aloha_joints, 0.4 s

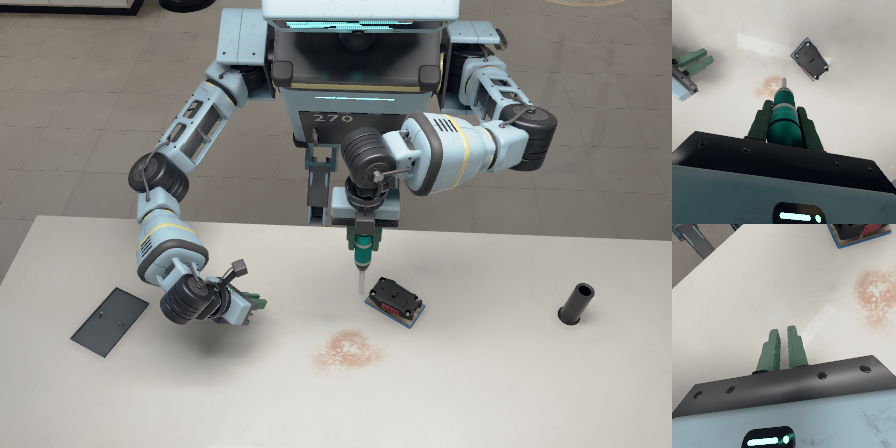R joints 95 33 -65 66 -73 102 -110, 531 -190 69, -46 46 -76, 62 78 10, 12. L joints 134 13 -84 80 102 -101 69, 528 29 286, 1 0 -100, 0 100 0, 32. Torso joints 370. Base. Camera 1127 16 1073, -63 -4 -78, -6 100 0
[2.347, 0.225, -1.470, 1.394, 1.780, -1.767, 1.199, 0.29, 1.663, 0.572, -1.136, 1.156, -1.277, 1.774, -1.928, 0.11, 0.370, 0.000, 0.000, 0.000]

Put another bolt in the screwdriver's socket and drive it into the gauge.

[2.348, 0.224, -1.469, 1.392, 1.780, -1.769, 1.199, 0.00, 1.684, 0.741, -1.149, 1.221, -1.412, 1.773, -2.097, 0.11, 0.370, 0.000, 0.000, 0.000]
